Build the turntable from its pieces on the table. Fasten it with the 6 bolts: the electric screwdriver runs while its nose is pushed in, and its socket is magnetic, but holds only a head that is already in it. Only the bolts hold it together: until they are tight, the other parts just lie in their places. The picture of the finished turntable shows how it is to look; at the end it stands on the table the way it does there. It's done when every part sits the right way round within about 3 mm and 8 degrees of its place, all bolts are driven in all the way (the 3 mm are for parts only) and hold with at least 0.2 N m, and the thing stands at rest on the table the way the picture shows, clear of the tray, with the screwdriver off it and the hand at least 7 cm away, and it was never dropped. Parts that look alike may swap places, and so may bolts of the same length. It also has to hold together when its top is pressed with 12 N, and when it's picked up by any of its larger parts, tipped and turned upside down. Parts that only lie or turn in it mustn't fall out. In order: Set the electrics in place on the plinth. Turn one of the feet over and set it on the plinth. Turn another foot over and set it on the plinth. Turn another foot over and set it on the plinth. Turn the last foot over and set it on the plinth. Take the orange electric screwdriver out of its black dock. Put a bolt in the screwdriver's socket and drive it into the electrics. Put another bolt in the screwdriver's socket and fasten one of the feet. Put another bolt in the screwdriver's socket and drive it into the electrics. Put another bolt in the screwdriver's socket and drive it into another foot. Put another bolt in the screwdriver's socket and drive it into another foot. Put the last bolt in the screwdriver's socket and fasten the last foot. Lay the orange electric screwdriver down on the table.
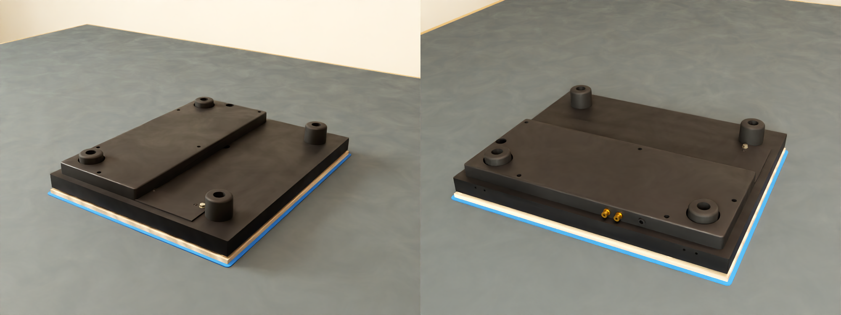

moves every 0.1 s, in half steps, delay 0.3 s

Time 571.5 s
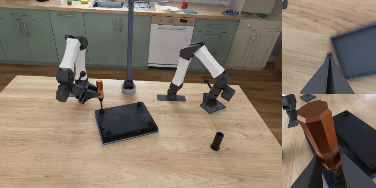C536 R450667483592539495494502400032 L605703513483597516598518500002

R506456497 L385502481527464527500
R507446495494500486500 L384494478529464527500
R517436496494496486500 L386482479531464526500
R542432498492482485500 L390472480535464521500
R567434502492470482500 L392464482536466517500
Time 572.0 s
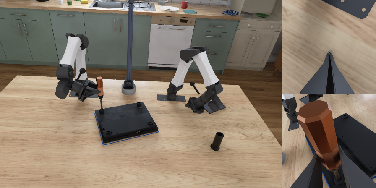C536 R450663484592539494493502400032 L577705508457587525588533533002

R588434508494460480500 L394464479536466517500
R600436516495456479500 L393464475536464517500
R606436521495454479500 L393466469539464520500
R604436526495456479500 L398468466539464520500
R603436527493460478500 L408470467540466521500
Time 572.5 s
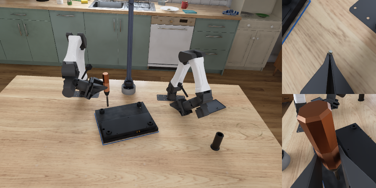C536 R462655484592538510511499401032 L550698502435569530566533567002

R605436531495462476500 L415468471540470521500
R598438533496464478500 L428472477538476518500
R589442536499466477500 L443476482532480516500
R574446535501472479500 L457480488525486512500
R555452535503478481500 L466482493516490509500
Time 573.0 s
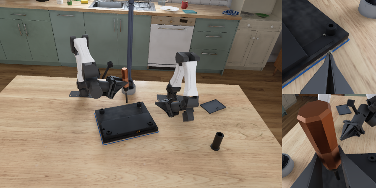C536 R488648488586534539544491411032 L526690494416546527538515591002

R539452528502482483500 L474486498
R531454523502484483500 L482488505
R521456519 L487490505500500500500
R515458516504490484500 L489492503
R509458514504490484500
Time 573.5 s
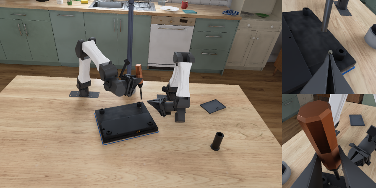C536 R506644494578531554560486421032 L515685491409533525526501596002

R506458514
R502458513
hold
hold
hold
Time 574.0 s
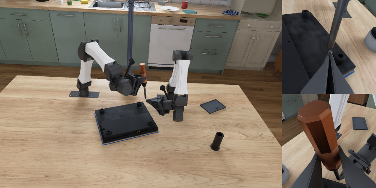C536 R510644496576531557563485424032 L513684492409534525527501596002

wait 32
L499494501
L497488500
R495460509504494484500 L497486497
L497488497
R498474509504496490500 L497482497502498504500
R500494503503498497500 L496474496503494508500
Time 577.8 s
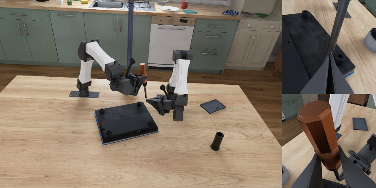C536 R511644496576531557563485424032 L513683492409534525526501596002

R503500503501498499500 L495472493505494510500
R501500501501500499500
L494472495505494510500
hold
L495474493
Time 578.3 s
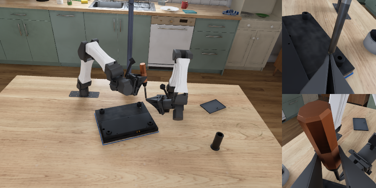C536 R511644496576531557564485424032 L513682491409533525526500597002

R503502500
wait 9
L494474495
L493474496503494511500
L493476499
L493476499
hold
L494478497
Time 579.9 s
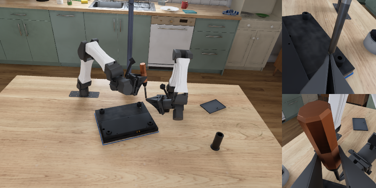C536 R511644496576531557563485424032 L513682492409533524526501597002

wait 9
L496476496
L500476492505494510500
L502476489505492510500
R501502499
hold
L500478492
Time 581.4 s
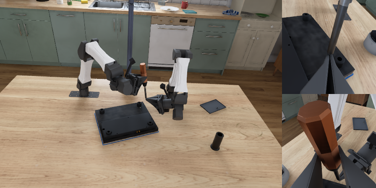C536 R511644496576531557563486424032 L513681492408533524525501597002

hold
hold
hold
hold
hold
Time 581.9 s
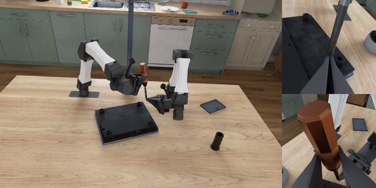C536 R511644496576531557563484424032 L513681491408532523525501597002

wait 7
L500478492
L501478490
R500504500503500503500 L501478490506494508500
hold
L500478492
R501504501
hold
R499504499504500504500
hold
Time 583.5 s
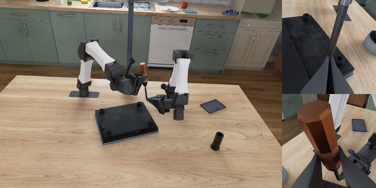C536 R511643496576531557563483424032 L514681491408532523525501597002

hold
R501504501
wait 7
L498478490
L500476489
hold
L500478489505492510500
hold
hold
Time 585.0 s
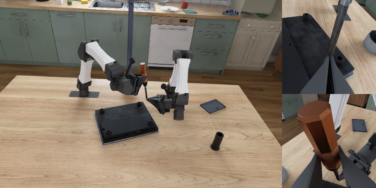C536 R511643496576530557563483425032 L514681491408532524525501597002

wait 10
L501478490
hold
hold
L500478489
hold
hold
hold
hold
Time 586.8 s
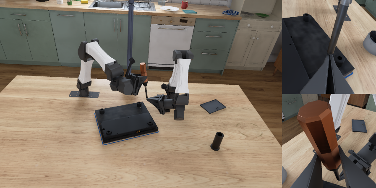C536 R511643496576530557563482425032 L514681491408532524525501597002

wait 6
R499504501
R496488504507498498500 L501486493503496506500
R492470506508496491500 L500498497501498501500
R493466510508496491500 L501506499500498500500
L501510499
L501514499
L503518497
hold
hold
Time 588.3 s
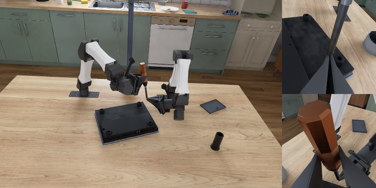C536 R511643496576530557563482425032 L514681491408531523525500597002

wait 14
L504514501497502497500
L503510500499500499500
R493462510 L503508500501500499500
L501502499
R495470506510496493500 L500494497500500500500
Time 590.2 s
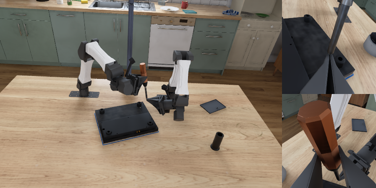C536 R511643496576531557563481425032 L514681491407530523524500597002

R497490503510500501500 L500484492502496504500
R497502500509502505500 L500480489502494507500
R497504500 L498480490
hold
R497504503507500504500
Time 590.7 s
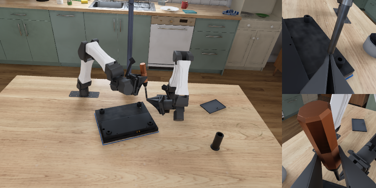C536 R511643496576531557563482424032 L514681491407529523524499597002

R497504503
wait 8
L500478489505492507500
L501478487506492508500
L502478489
L502478489
hold
hold
hold
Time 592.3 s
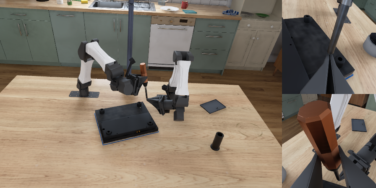C536 R511643496576531557563482425032 L514681490407529523524499597002

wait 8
R497510503509502508500 L501478487506492508500
R499530499508504515500 L499468483508488512500
R498550496507506525500 L498456479511486515500
R500570494507508534500 L496446475512482519500
R498584487506510541500 L496440472515480522500
R500586492 L495440470
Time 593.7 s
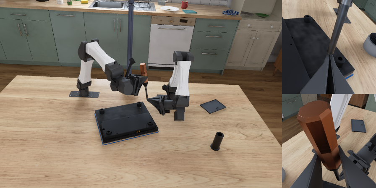C536 R511644496576531557563482425032 L515681490407528523524499597002

R500580492 L496444472
R500560492507508528500 L498454476511482518500
R498540496508506521500 L496462483509486514500
R499518501508502512500 L497470486506490511500
R499504504506500505500 L497476489506492508500
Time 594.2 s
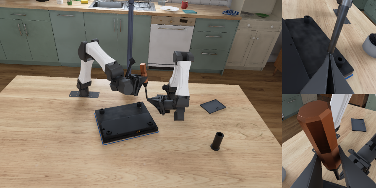C536 R511644496576532556563483425032 L515680490407528523524499597001

R497502500 L497478489
R497502503509500505500 L500478489506490508500
R499502504
hold
hold
hold
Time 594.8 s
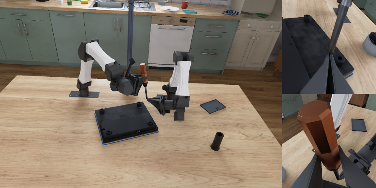C536 R511644496576531557563482425032 L515681490407529524524499597002

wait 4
R497496503507500504500 L498480490503494508500
R496478507508498497500 L498490493502496504500
R493462513508496491500 L501498496500498500514
R492460509508496488500 L501500496500498500513
hold
hold
hold
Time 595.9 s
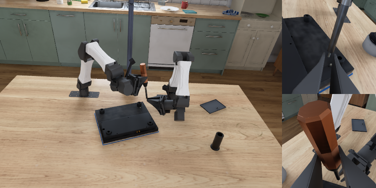C536 R511643496577530557563482424032 L515681491408529524525499597016

hold
hold
hold
hold
hold
hold
